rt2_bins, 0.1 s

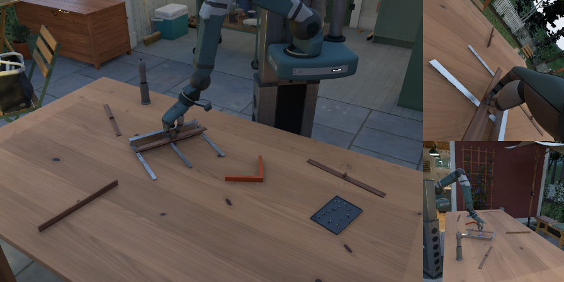R 165 -509 65, -14 -7 -99, 38 -93 1, 0, tips 15 39 124, 16 56 125, 7 45 63. Base. Camera 1445 -498 880, -83 9 -55, 11 99 -1

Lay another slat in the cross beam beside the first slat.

0 125 128 124 129 128 127 253 128 128 128 128 128 128 128 128 128 128 128 128
